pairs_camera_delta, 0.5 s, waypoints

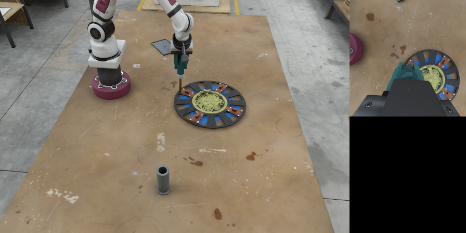R 25 -210 1168, -1 44 90, 100 -1 2, 28. Camera 1563, 0 -72 -69

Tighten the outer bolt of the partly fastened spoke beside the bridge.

position x=+0 y=+3 z=+3 rotation rx=-0.3 ry=+0.0 rz=-0.1 grip=-28
